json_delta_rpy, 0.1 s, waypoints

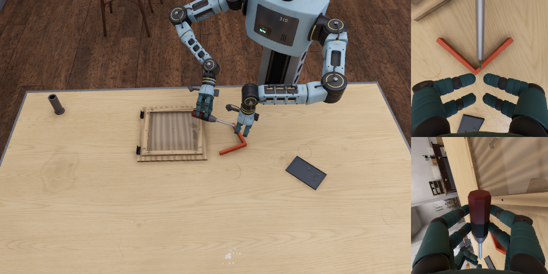R 543 -88 863, 80 35 -49, -49 -10 -87, 25, tips 19 -20 131, 19 21 130, -19 21 130, -19 -20 131. L 506 103 856, 0 0 -100, -98 -21 0, 10, tips 19 13 109, 19 -13 109, -19 -13 109, -19 13 109. Base. Camera 1314 446 1995, -49 -33 -81, -57 82 1

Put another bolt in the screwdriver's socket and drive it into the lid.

{"right": {"position": {"x": 11.0, "y": -39.0, "z": 17.0}, "rotation": {"roll": -9.4, "pitch": -3.6, "yaw": 2.0}, "grip": 0.10, "thumb": {"thumb_x": -0.6, "thumb_y": 25.2, "thumb_z": -10.2}, "index": {"index_x": -1.0, "index_y": -39.3, "index_z": -23.1}, "middle": {"middle_x": -1.0, "middle_y": -39.1, "middle_z": -23.0}, "ring": {"ring_x": -1.0, "ring_y": 36.8, "ring_z": -20.9}}, "left": {"position": {"x": -7.7, "y": 51.6, "z": 5.7}, "rotation": {"roll": 0.2, "pitch": 0.1, "yaw": -0.5}, "grip": 0.10, "thumb": {"thumb_x": 0.0, "thumb_y": 0.8, "thumb_z": -0.1}, "index": {"index_x": 0.0, "index_y": 0.2, "index_z": 0.0}, "middle": {"middle_x": 0.0, "middle_y": 0.4, "middle_z": -0.5}, "ring": {"ring_x": 0.0, "ring_y": -0.4, "ring_z": -0.5}}, "base": {"forward": -0.2, "left": 0.7, "turn_left": 0.0}}
